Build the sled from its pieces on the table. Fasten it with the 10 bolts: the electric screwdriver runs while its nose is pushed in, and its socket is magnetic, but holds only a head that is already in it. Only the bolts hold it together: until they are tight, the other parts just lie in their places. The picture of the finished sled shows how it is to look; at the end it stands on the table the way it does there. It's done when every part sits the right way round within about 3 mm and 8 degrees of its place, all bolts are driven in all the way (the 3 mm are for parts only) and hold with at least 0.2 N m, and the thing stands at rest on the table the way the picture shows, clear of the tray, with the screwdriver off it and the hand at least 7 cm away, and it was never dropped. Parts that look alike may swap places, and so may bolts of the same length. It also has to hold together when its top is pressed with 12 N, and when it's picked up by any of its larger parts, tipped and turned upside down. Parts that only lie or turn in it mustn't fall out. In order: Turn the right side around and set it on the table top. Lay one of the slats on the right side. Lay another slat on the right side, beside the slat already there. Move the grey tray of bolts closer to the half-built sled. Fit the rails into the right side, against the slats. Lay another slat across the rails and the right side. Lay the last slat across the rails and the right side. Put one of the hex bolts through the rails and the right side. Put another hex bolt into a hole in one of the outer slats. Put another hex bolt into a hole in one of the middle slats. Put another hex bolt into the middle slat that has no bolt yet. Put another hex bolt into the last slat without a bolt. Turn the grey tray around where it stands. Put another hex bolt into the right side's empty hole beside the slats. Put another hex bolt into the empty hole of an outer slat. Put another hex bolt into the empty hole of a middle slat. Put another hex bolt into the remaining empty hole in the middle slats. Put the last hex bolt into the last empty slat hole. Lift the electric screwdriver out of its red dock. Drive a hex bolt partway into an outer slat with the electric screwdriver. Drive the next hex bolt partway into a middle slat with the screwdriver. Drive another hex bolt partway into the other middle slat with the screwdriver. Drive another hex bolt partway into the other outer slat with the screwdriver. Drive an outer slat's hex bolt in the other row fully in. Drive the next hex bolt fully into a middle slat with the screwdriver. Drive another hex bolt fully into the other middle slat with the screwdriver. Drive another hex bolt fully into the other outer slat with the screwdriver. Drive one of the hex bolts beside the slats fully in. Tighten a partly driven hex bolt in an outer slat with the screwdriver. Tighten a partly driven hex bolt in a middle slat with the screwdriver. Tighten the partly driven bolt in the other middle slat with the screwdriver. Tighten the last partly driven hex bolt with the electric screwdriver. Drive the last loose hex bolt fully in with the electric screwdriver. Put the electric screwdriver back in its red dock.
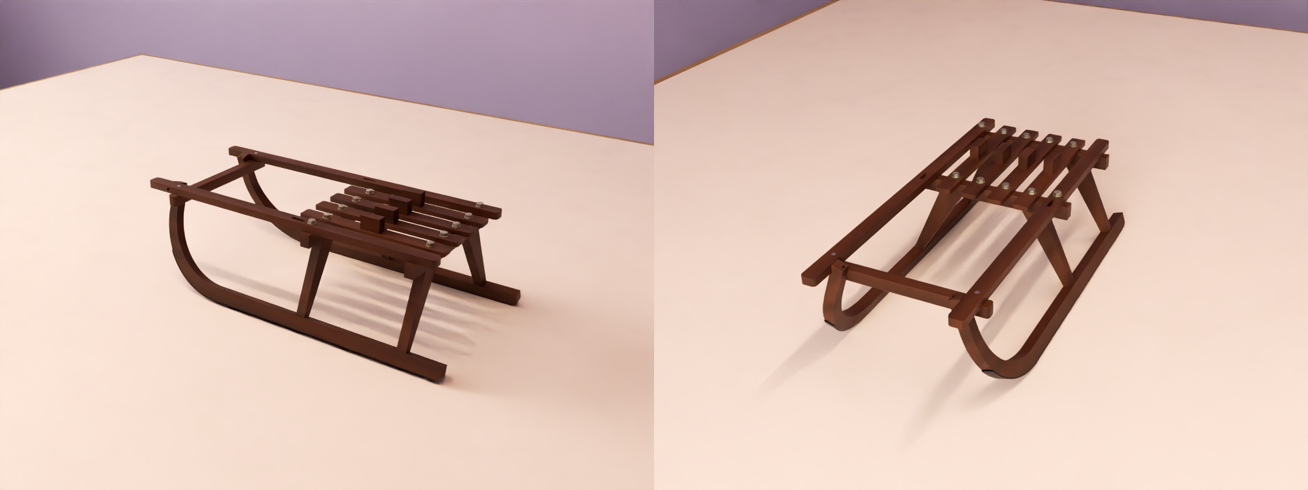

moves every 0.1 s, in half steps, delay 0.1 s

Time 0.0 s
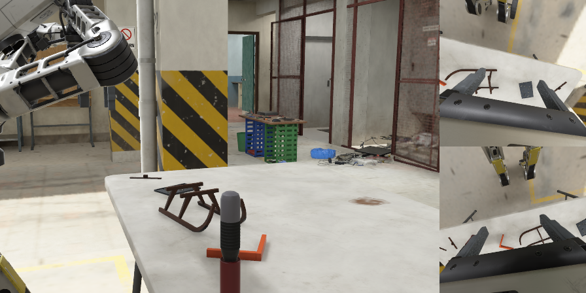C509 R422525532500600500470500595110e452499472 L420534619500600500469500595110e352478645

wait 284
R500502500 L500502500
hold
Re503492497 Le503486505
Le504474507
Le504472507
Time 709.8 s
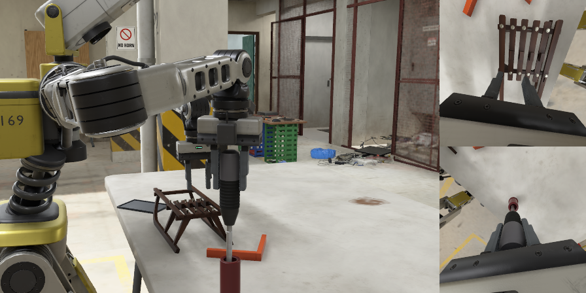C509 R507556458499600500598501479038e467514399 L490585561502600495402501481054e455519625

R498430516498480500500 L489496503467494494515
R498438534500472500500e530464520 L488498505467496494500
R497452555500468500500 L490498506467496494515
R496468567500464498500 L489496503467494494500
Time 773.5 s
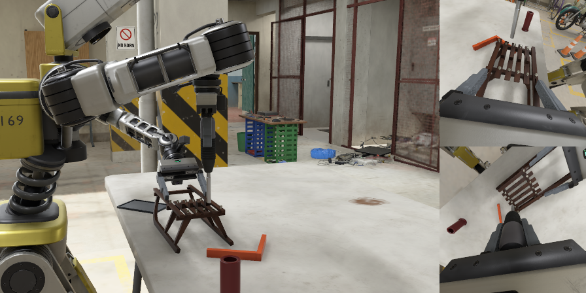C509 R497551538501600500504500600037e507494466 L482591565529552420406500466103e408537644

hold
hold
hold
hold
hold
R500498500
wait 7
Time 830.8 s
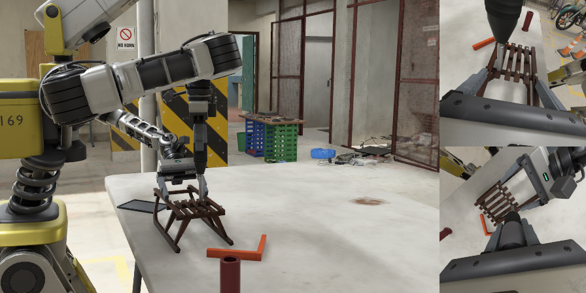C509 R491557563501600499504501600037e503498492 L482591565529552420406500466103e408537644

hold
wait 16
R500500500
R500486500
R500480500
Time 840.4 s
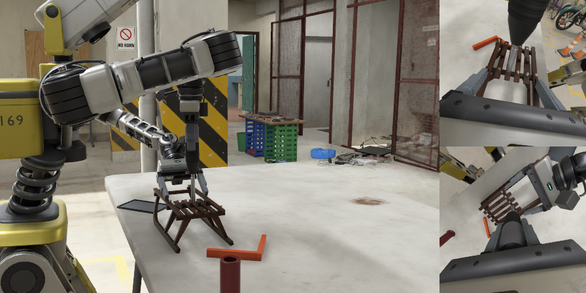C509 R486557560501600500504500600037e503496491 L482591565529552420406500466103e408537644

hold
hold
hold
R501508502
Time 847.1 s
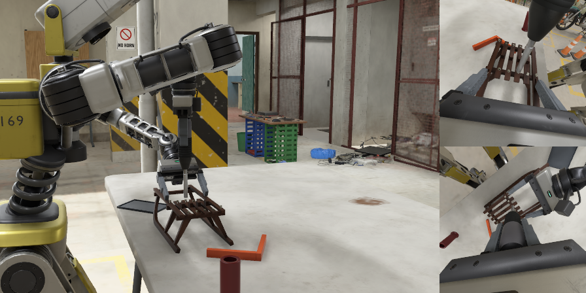C509 R481553559500600501504499600037e503494490 L482591565529552420406500466103e408537644

hold
hold
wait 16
R500498502498500500500
R500500502496500501500
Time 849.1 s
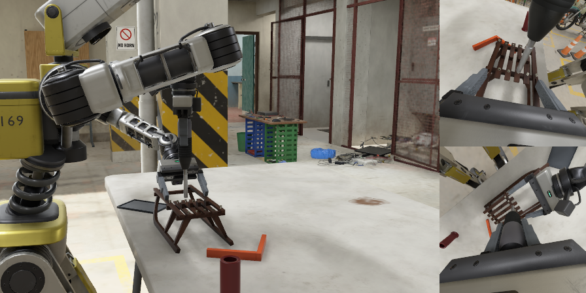C509 R481553559500600501504499600037e503494490 L482591565529552420406500466103e408537644

R500500500
R500502500
R500502500
R500502500
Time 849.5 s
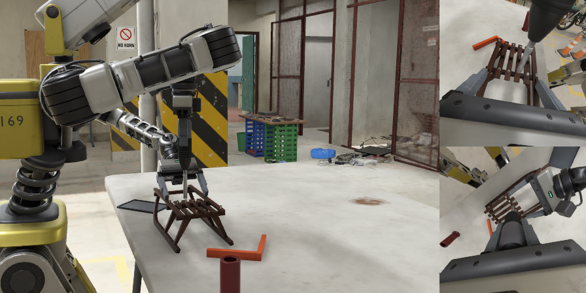C509 R481554559500600499504501600037e502494491 L482591565529552420406500466103e408537644

R500502500
R500502500
R500502500
hold
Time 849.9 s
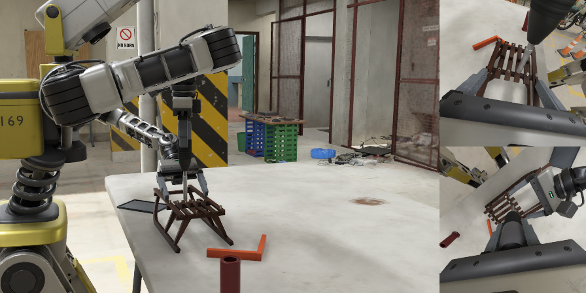C509 R481555559500600499504501600037e503494491 L482591565529552420406500466103e408537644

hold
hold
hold
R500502500498500501500
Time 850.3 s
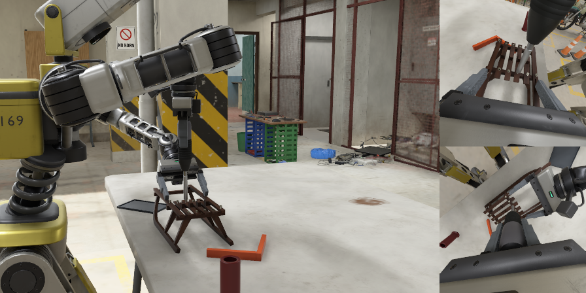C509 R481555559501600499504501600037e502494491 L482591565529552420406500466103e408537644

R500504500
hold
R500508498
R500510500
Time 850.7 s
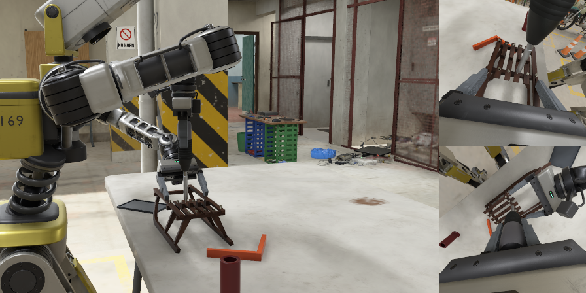C509 R481555559501600499504501600037e502494491 L482591565529552420406500466103e408537644

R500510500
R498510500
hold
hold
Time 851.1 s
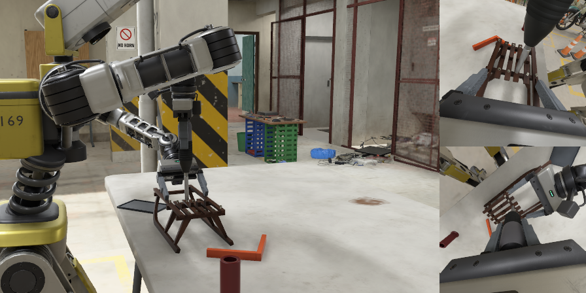C509 R481556559502600499504501600037e502495491 L482591565529552420406500466103e408537644

hold
hold
hold
R499508498
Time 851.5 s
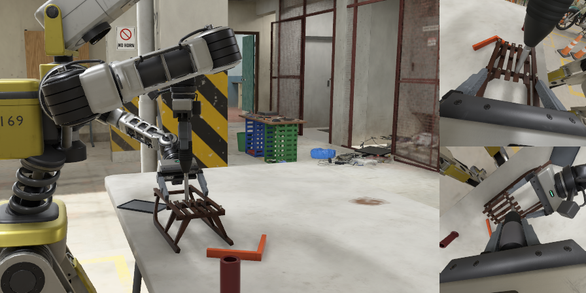C509 R481556559502600499504501600037e502495491 L482591565529552420406500466103e408537644

hold
hold
hold
hold
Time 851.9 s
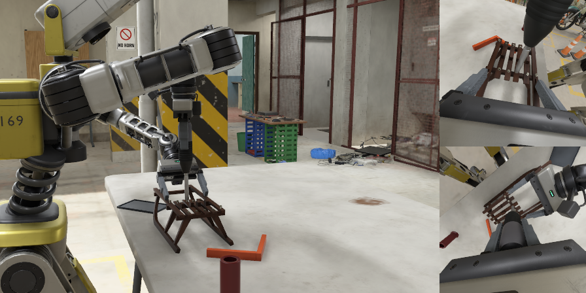C509 R481556559501600499504501600037e503495491 L482591565529552420406500466103e408537644

hold
hold
hold
hold
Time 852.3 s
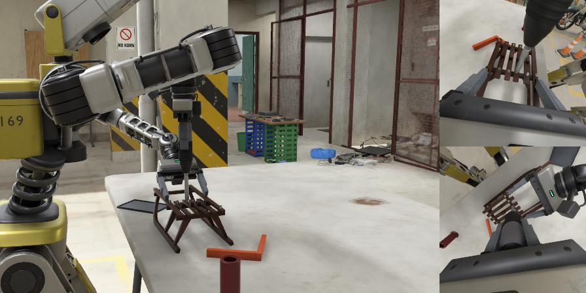C509 R481556559501600499504501600037e503495491 L482591565529552420406500466103e408537644

hold
hold
hold
hold
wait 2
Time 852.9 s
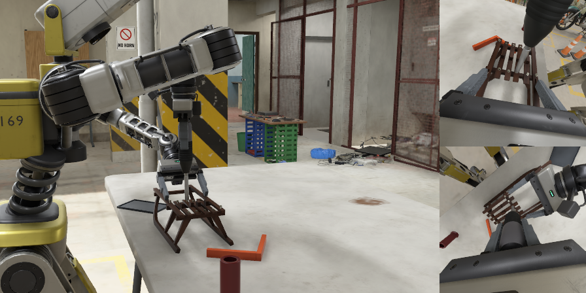C509 R481556559501600499504501600037e503495491 L482591565529552420406500466103e408537644

hold
hold
hold
hold
R496506499
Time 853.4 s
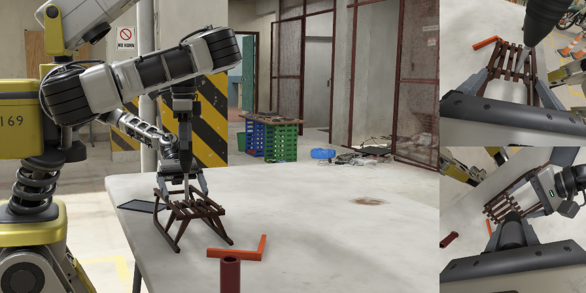C509 R481556559501600499504501600037e503495491 L482591565529552420406500466103e408537644

R496498499
R499488498
R501484496
R507480498500500502500
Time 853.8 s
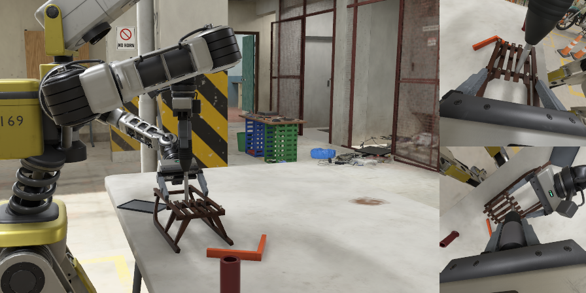C509 R481554559500600498504502600037e502494491 L482591565529552420406500466103e408537644

R513478499502500499500
R515482498504500499500
R513488497
hold
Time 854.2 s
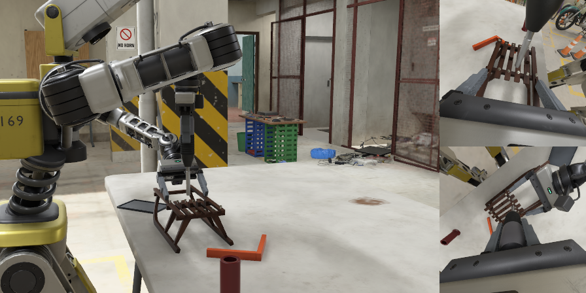C509 R483551558500600500504500600037e503493489 L482591565529552420406500466103e408537644

hold
hold
hold
hold
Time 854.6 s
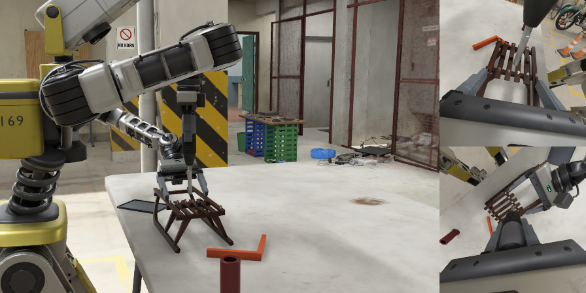C509 R484551558500600500504500600037e503493488 L482591565529552420406500466103e408537644

hold
hold
hold
hold
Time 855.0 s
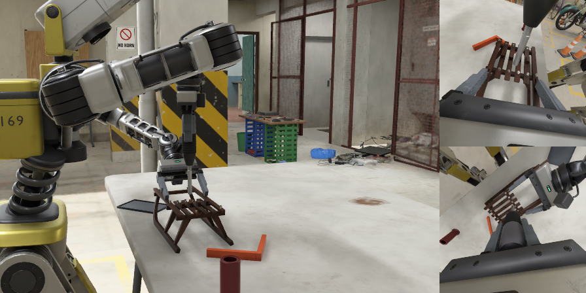C509 R484551558500600500504500600037e503493488 L482591565529552420406500466103e408537644

hold
hold
hold
hold
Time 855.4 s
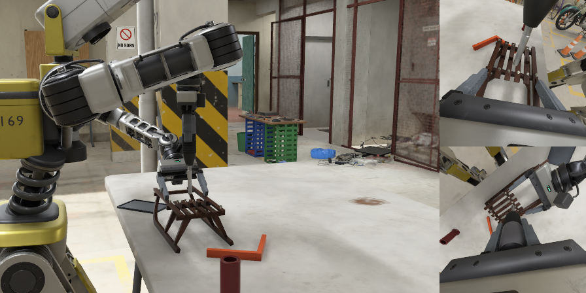C509 R484551558500600500504500600037e503493488 L482591565529552420406500466103e408537644

hold
hold
hold
hold
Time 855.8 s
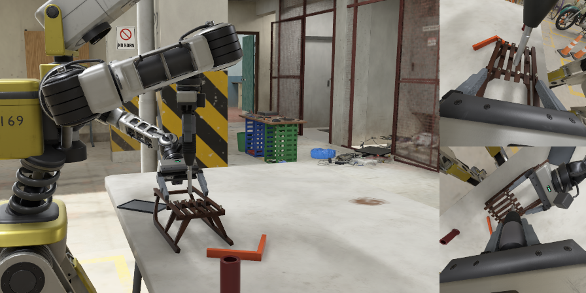C509 R484551558500600500504500600037e503493488 L482591565529552420406500466103e408537644

hold
hold
hold
hold
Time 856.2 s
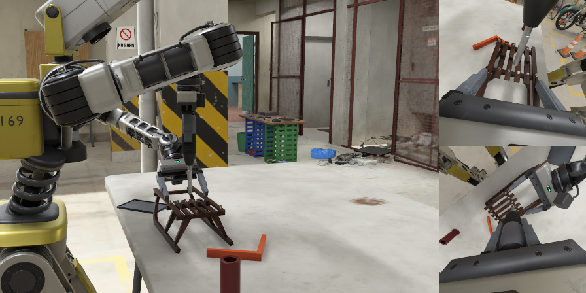C509 R484551558500600500504500600037e503493488 L482591565529552420406500466103e408537644

hold
hold
hold
hold
